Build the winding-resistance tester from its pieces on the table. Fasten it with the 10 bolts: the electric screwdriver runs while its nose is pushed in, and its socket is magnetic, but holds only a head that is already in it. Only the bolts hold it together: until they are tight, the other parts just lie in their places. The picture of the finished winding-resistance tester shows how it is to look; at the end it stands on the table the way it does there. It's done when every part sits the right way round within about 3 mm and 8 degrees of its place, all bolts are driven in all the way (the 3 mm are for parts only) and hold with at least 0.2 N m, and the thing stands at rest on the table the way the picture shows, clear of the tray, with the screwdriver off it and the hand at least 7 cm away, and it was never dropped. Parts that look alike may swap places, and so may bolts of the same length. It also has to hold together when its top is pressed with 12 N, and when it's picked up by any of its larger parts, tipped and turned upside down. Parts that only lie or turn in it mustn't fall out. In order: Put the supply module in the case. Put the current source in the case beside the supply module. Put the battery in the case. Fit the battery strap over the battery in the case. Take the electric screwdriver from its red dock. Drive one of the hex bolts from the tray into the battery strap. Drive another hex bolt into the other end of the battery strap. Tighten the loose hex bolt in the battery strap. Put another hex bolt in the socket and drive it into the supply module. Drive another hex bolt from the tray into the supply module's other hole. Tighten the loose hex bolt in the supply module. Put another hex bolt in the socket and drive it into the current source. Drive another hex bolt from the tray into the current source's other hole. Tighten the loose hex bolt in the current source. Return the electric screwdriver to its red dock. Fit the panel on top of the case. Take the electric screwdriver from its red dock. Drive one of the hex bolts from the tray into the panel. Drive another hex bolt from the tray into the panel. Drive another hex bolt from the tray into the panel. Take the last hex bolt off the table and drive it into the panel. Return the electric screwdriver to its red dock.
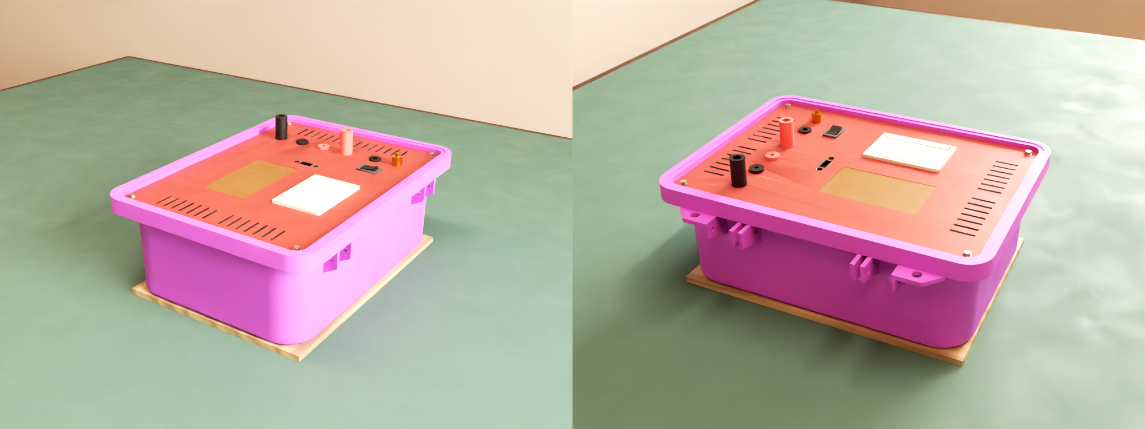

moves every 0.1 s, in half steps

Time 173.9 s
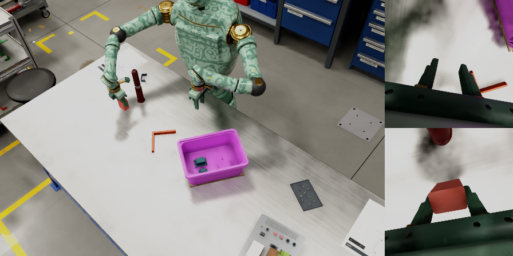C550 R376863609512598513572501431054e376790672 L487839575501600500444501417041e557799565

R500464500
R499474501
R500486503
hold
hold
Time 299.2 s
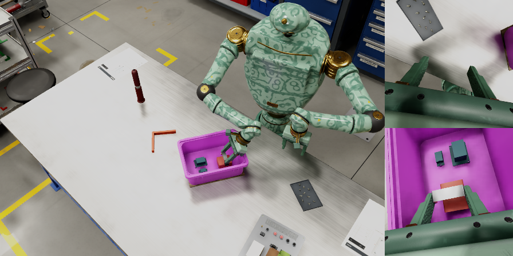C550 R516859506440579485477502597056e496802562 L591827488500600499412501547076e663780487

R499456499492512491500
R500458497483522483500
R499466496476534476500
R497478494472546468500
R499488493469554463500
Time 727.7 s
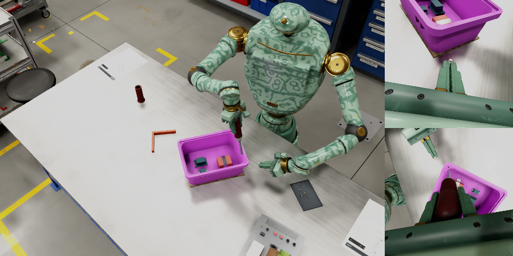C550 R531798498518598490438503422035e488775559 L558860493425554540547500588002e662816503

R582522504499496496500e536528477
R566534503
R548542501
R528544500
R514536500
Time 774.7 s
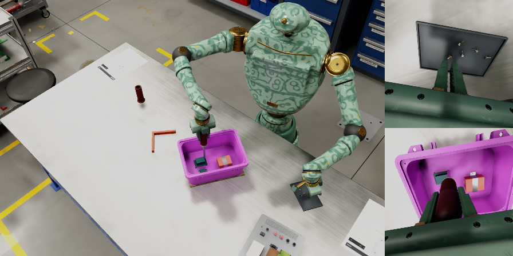C550 R491833515499600502595500530035e470762581 L614874458518598504481500598007e660815502

R506498503 L501520501
R504498504 L500518500
R500500506 L500512500
R499500504 L500508500
R496500501 L500506500
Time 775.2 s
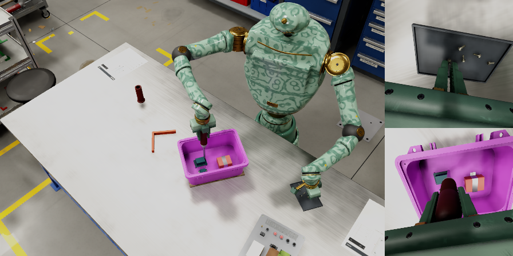C550 R492833516499600500595501530035e469761582 L614878458518598504481500598006e659817503

R496500499 L500506500
R499500496
R503500497 L501506501500500500494
R504500499
R504500501 L501502501
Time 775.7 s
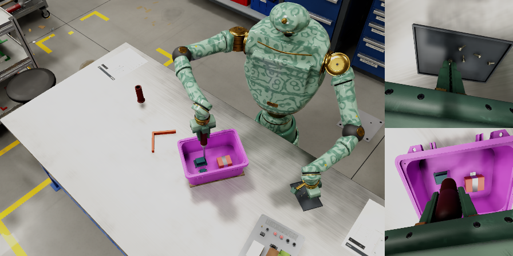C550 R492833515499600501595501530035e470762582 L614878458518598503481500598002e659817503

R504500504 L500492503
L500478503500496500500
R500500503 L497462503499486501500
R499500501 L493456504499474504500
R499502501 L489460505497458506500
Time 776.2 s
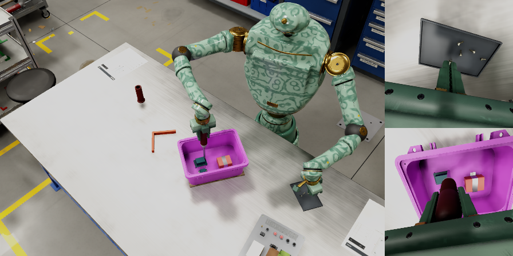C550 R492833515499600501595501530035e469762582 L613870459515599505467501595002e661815501

R500504500 L484466507497442506500
R500506500 L480476511498432507500
L477484514500426508500
R501504501 L474490517501422507500
R501504501 L474492517503422506500
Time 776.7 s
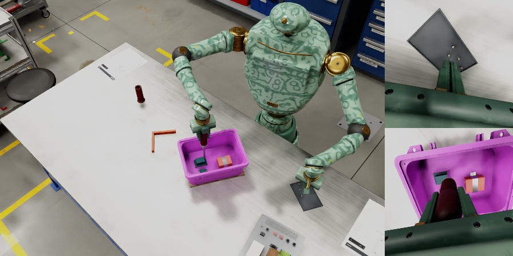C550 R492833515499600501595501530035e470762582 L607865462505599510420498560002e663812500

L471494517504422504500
L471494517507422504500
L471494517510422504500
R501504501 L471496517511422503500e500506503
L471498519513424502500
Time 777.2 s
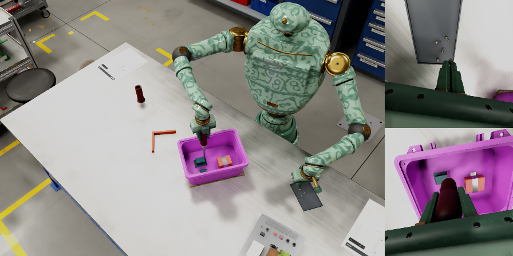C550 R492833515499600501595501530035e470762582 L599864467491598517402494482002e663812500

L471498519514424500500
L473498518517424500500
L473498518518424499500
L474496517521426499500
L471496517523426498500
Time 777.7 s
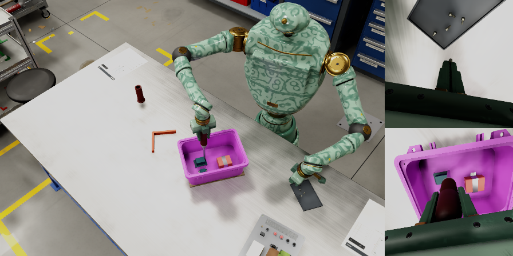C550 R492834515499600501595501530035e470762582 L592863471478595522437503422002e664812500

L473498518527426496500
L471498519527426496500
L471496519528428495500
L473496518531430495500e498508507
L473496518533430493500
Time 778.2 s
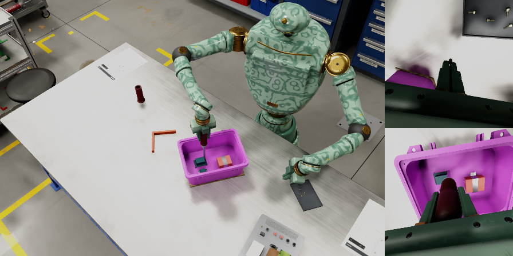C550 R492834515499600501595501530035e470762582 L584863476465590528501530405002e664813501

L473496518534430492500
L473498518535432494500
L473498518538432494500
L473498518541432491500
L471496517543434489500
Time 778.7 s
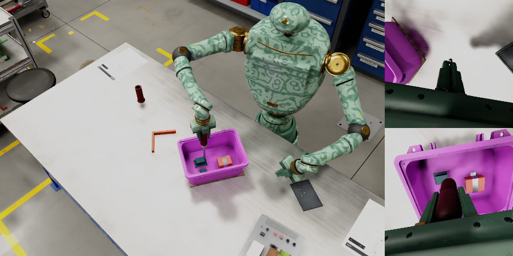C550 R492834515499600501595501530035e470762582 L577862481453582532558556440002e664814502

L473496518543436489500
L473496518544438491500
L471496517547440491500
L471496517550440488500
L474496517551442487500
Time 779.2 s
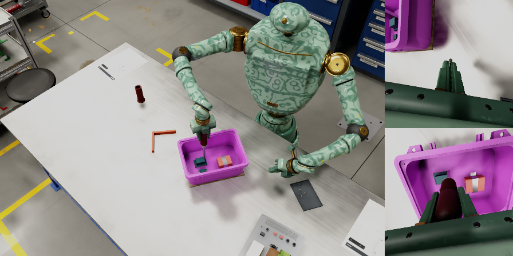C550 R492834515499600501595501530035e470762582 L570862485443574535579561502002e663815503

L474494517551444487500
L473494518551444487500
L473496518554446487500
L474496519557448487500
L477496517554452487500
